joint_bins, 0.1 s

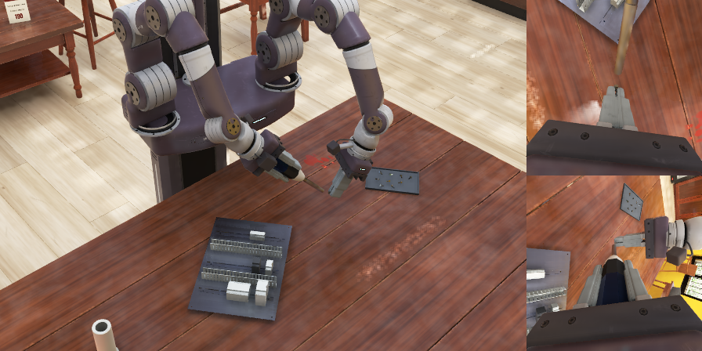R joints -10 -10 58 102 81 41 -45, 378 13 203, 18 69 -70, 18 68 71, 33. L joints 6 15 54 80 33 45 41, 407 141 99, -10 -40 -91, -96 28 -1, 2. Torso joints 676. Base. Camera 1397 -709 1218, -65 41 -64, 53 85 1

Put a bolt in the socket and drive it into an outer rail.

128 129 129 127 129 128 127 1 128 128 128 128 128 128 128 1 128 128 128 128
